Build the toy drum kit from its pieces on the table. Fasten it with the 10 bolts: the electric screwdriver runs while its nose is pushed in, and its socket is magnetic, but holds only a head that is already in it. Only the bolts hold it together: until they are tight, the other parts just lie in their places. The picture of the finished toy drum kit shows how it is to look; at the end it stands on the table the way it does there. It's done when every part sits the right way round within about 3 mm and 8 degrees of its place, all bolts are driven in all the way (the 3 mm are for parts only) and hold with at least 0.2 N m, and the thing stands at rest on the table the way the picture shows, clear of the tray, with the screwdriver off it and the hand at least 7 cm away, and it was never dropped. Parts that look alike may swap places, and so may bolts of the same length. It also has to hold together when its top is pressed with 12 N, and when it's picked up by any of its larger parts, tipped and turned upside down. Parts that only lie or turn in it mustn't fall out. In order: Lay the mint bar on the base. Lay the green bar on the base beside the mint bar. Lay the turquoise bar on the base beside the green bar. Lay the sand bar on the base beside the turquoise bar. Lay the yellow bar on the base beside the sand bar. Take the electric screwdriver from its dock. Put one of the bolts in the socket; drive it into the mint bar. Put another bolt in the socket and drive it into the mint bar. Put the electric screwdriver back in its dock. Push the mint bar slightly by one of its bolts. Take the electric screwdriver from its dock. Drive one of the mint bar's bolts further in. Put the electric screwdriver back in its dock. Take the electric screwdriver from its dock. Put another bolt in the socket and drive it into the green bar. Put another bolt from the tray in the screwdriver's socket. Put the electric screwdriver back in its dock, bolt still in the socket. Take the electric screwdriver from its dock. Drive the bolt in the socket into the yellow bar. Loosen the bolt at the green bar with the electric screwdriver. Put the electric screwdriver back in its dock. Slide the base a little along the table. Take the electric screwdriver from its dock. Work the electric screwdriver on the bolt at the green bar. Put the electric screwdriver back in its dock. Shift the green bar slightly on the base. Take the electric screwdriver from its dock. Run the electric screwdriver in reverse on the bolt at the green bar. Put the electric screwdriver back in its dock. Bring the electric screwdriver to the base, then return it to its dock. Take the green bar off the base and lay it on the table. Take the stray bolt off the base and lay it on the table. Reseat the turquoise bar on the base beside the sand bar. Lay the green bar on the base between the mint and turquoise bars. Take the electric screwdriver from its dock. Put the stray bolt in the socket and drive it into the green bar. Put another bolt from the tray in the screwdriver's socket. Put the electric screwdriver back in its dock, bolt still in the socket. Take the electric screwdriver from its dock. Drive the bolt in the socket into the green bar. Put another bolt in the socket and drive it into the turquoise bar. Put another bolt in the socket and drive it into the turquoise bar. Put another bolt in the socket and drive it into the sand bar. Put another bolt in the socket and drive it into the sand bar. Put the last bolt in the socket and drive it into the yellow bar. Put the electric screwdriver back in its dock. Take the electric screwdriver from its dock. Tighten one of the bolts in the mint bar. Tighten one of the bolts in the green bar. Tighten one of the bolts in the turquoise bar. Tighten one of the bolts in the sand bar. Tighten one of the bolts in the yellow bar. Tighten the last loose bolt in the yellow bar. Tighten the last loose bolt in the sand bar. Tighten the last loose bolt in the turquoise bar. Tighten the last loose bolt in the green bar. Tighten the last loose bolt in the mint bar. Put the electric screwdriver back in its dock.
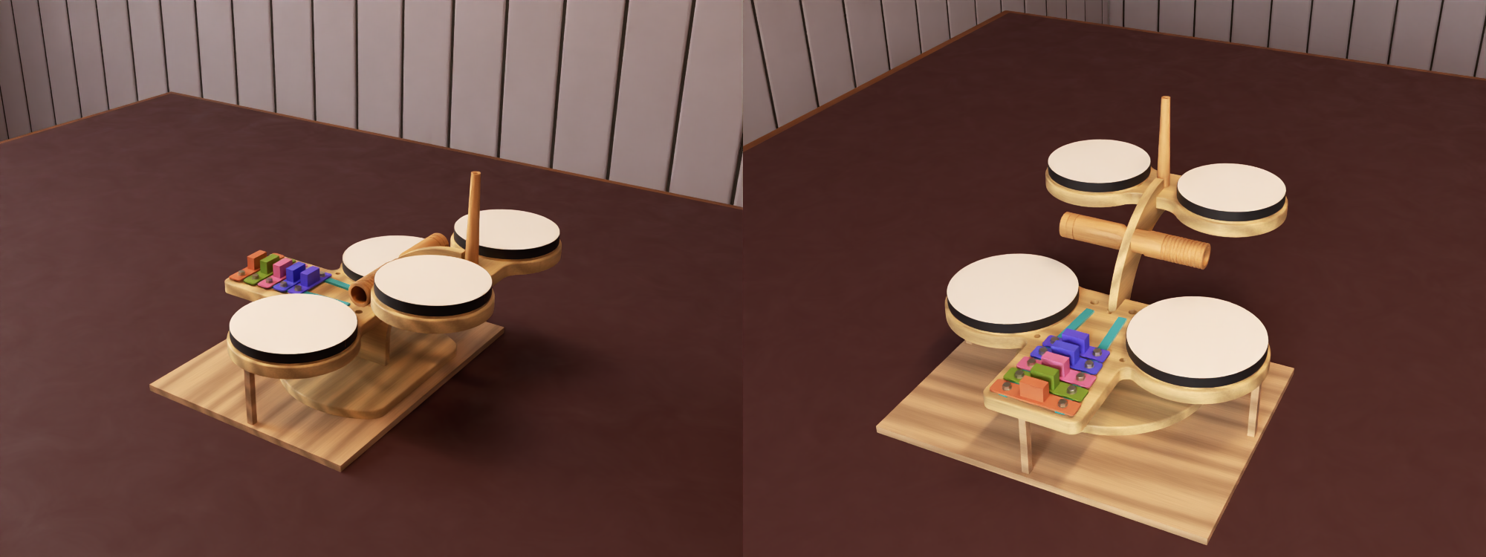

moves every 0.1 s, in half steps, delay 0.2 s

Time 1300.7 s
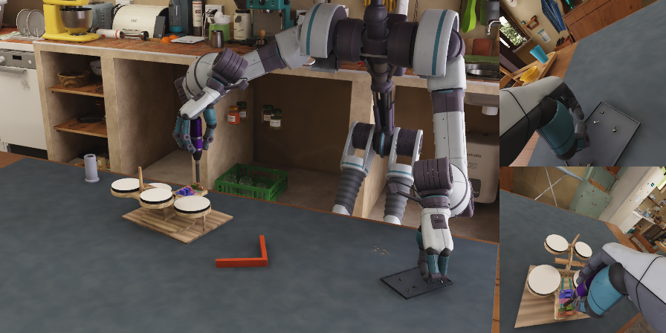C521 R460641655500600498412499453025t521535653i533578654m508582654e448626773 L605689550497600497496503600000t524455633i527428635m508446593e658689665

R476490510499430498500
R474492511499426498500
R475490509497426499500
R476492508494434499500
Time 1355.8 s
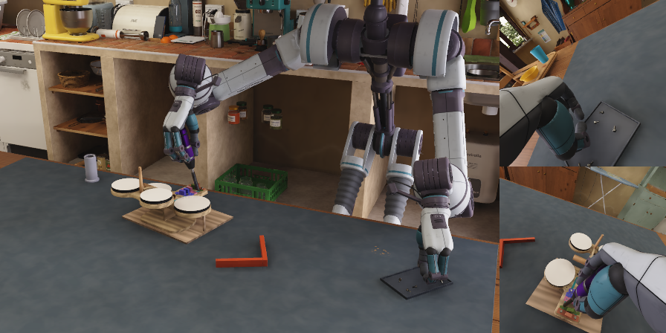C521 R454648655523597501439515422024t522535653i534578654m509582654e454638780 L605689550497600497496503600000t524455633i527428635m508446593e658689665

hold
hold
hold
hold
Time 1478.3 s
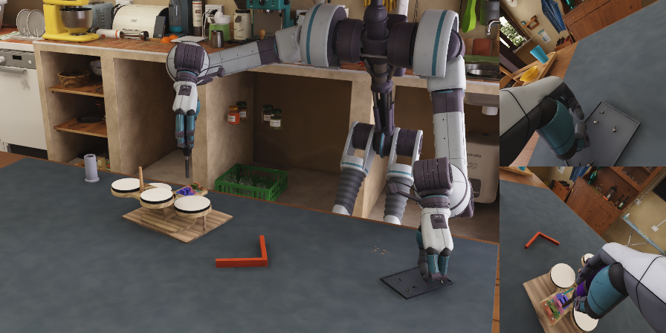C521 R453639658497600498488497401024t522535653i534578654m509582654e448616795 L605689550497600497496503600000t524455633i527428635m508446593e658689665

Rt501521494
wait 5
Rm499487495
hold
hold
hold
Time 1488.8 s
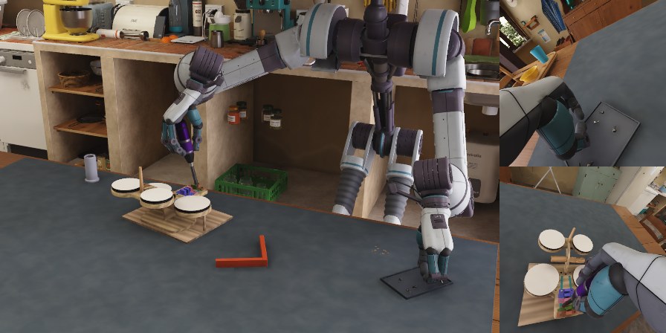C521 R453644655518598499409517462024t521535653i533578654m508582654e449629772 L605689550497600497496503600000t524455633i527428635m508446593e658689665

R503504501
R501502502
Rm500487495
hold
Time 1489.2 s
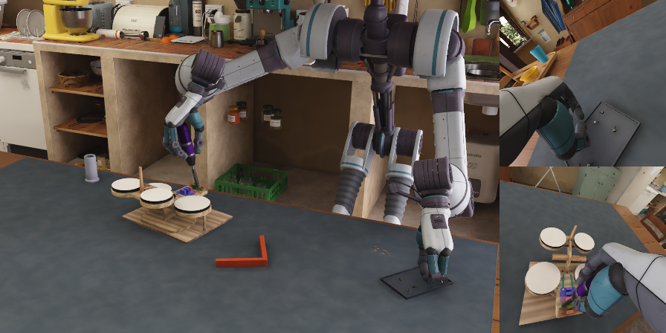C521 R454646656518598499409517462024t521535653i533578654m508582654e449629772 L605689550497600497496503600000t524455633i527428635m508446593e658689665

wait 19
R497496499
hold
hold
hold
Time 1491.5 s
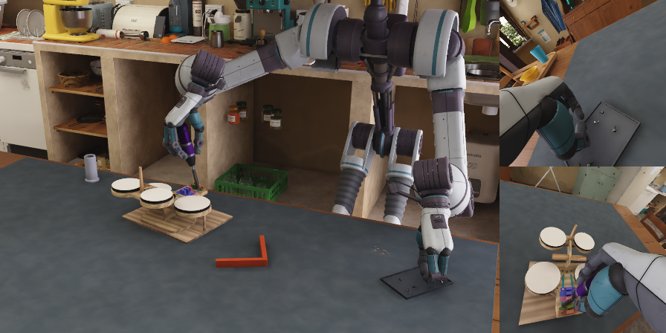C521 R454646655518598499409517462024t521535653i533578654m508582654e449629772 L605689550497600497496503600000t524455633i527428635m508446593e658689665

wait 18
R499500503
Rt500521494
R501500502
R502500499
R502502499
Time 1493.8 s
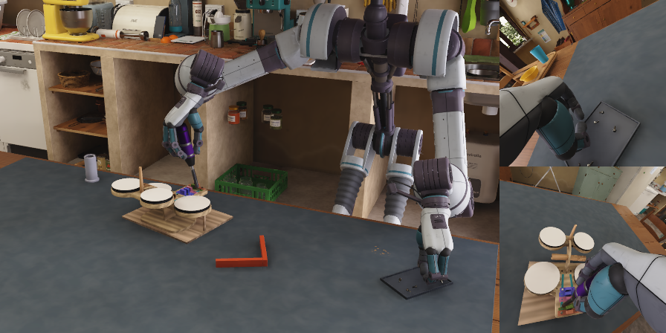C521 R454646656518598499409517462024t521535653i533578654m508582654e449629773 L605689550497600497496503600000t524455633i527428635m508446593e658689665

hold
R500500500
R501500502500498500500
R501502502497488499500
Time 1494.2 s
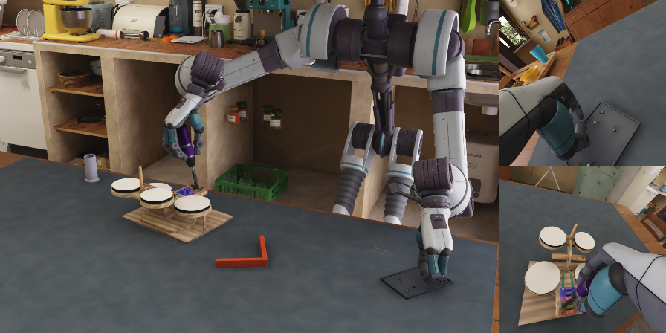C521 R454647656518598499409517462024t521535653i533578654m508582654e449629773 L605689550497600497496503600000t524455633i527428635m508446593e658689665

R501502502496476500500
R502502503493468500500
R502502503491466501500
R500502504490466499500
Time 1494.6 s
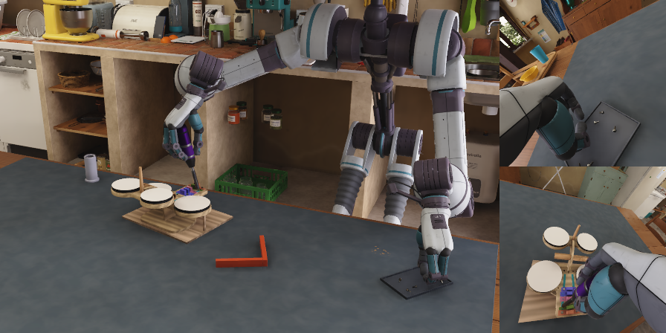C521 R454647656518598500414516451024t520535653i533578654m508582654e449627778 L605689550497600497496503600000t524455633i527428635m508446593e658689665

R499502503492464498500
R499502503492464498500
R498500501492466498500
R500500500490468499500
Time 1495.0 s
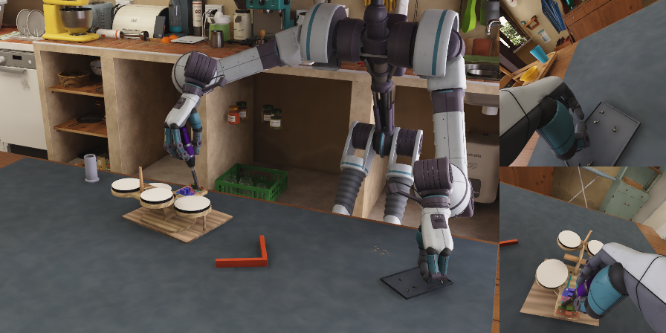C521 R454647656519598499429513430024t520535653i533578654m508582654e448622787 L605689550496600497496503600000t524455633i527428635m508446593e658689665

R500502500491466501500
R501500502493466500500
R501500502492466498500t502521494
R501502502492466498500
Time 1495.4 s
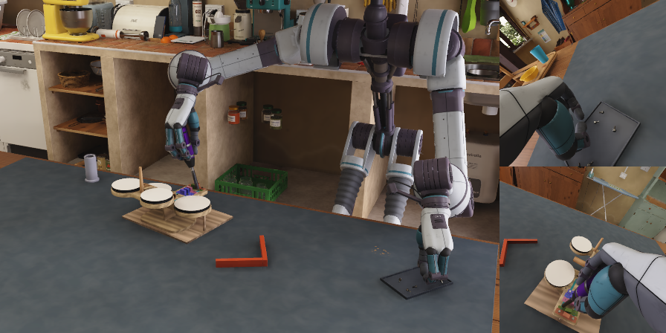C521 R454647657519598498451507413024t520535653i533578654m508582654e449619793 L605689550497600497496503600000t524455633i527428635m508446593e658689665

R499502503492466498500
R500500504493468500500
R498500504491468501500
R498500501492466498500
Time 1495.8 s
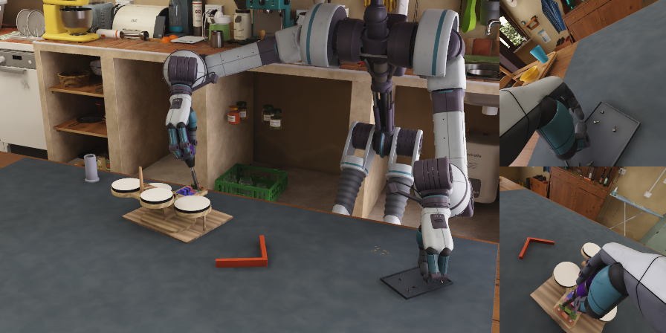C521 R454647657520598497471503404024t521535653i533578654m508582654e449617796 L605689550497600497496503600000t524455633i527428635m508446593e658689665

R497498499492466498500
R498498501493466500500t500522493
R498500501493466500500
R500500500493466500500
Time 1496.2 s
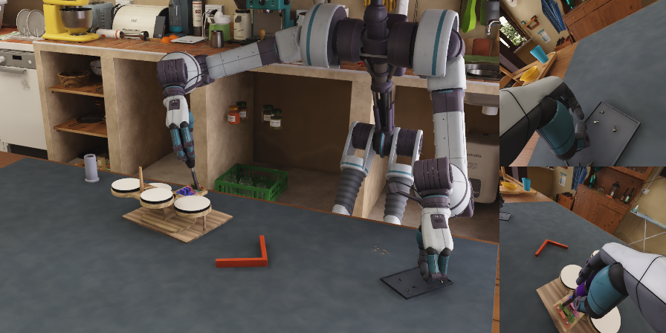C521 R454648657521598496495497400024t521535653i533578654m508582654e450619796 L605689550497600497496503600000t524455633i527428635m508446593e658689665

R501502502493466500500
R501502502493466500500
R500502500493466500500t501522493
R498502501493466500500m500486495
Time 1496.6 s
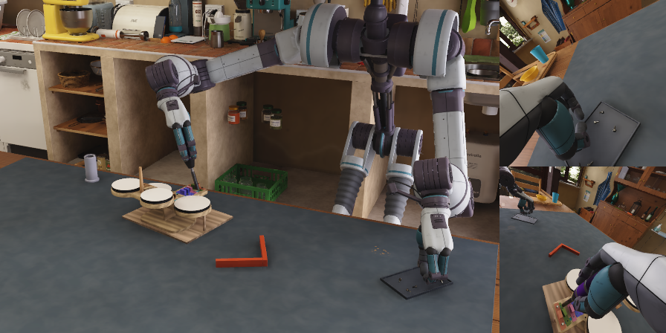C521 R454648657522598496520491402024t521535653i533578654m508582654e450624792 L605689550497600497496503600000t524455633i527428635m508446593e658689665

R498502501494466499500i499492498
R498502501494466499500t501523493
R500500500493466500500
R500500500493466500500
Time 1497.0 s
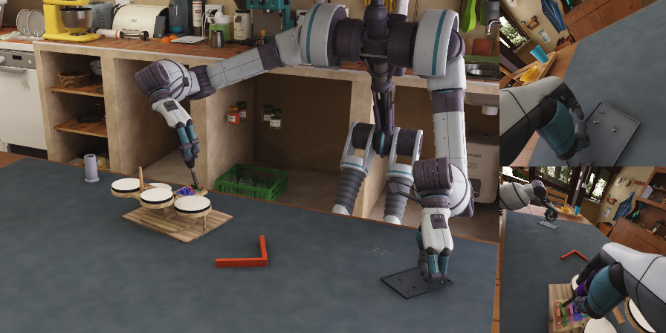C521 R453648657523597495546485412024t521535653i533578654m508582654e451629786 L605689550497600497496503600000t524455633i527428635m508446593e658689665

R500500500493466500500t501522493
R497500499494466501500
R498500501496466500500i499493498m500487495
R498500501494466499500
